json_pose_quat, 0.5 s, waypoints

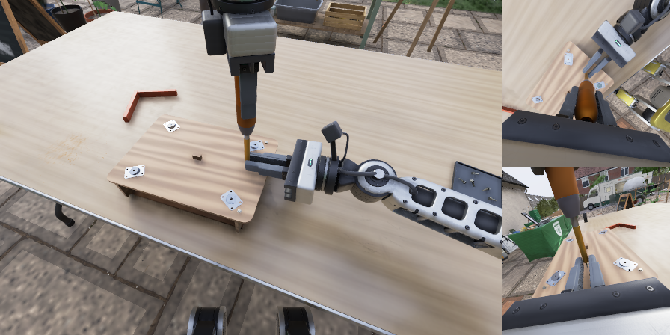R 393 -4 98, 31 94 -13, 95 -31 0, 12. L 396 8 233, 0 0 -100, -99 -17 0, 30. Base. Head 0 52. Camera 115 0 435, 62 0 -79, 0 -100 0
{"right": {"position": [0.393, -0.004, 0.098], "rotation": [0.388, -0.608, -0.440, -0.535], "gripper": 0.012}, "left": {"position": [0.396, 0.008, 0.233], "rotation": [0.000, 0.766, -0.643, 0.001], "gripper": 0.030}, "base": [0.000, 0.000, 0.000], "head": [0.000, 0.907]}

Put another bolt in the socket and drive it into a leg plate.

{"right": {"position": [0.383, -0.054, 0.186], "rotation": [0.388, -0.655, -0.424, -0.490], "gripper": 0.015}, "left": {"position": [0.413, 0.008, 0.239], "gripper": 0.000}, "head": [-0.002, 0.907]}
